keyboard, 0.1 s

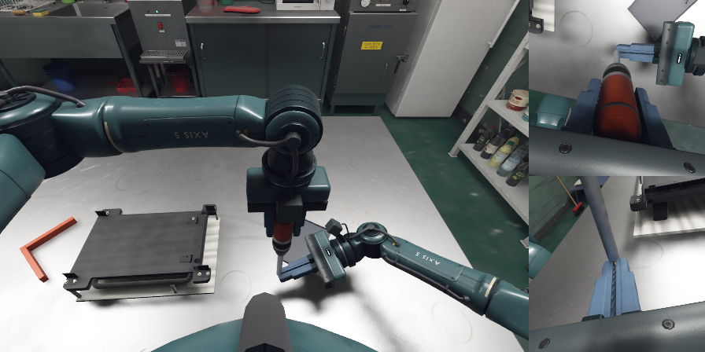R 42 540 249, -93 27 -25, -26 0 97, 2. L 31 359 246, 0 100 0, 100 0 3, 34. Base. Head 0 44. Camera 1372, 0 69 72, 100 0 0

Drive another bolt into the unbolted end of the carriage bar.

R> j2 z2 L> f1 x10
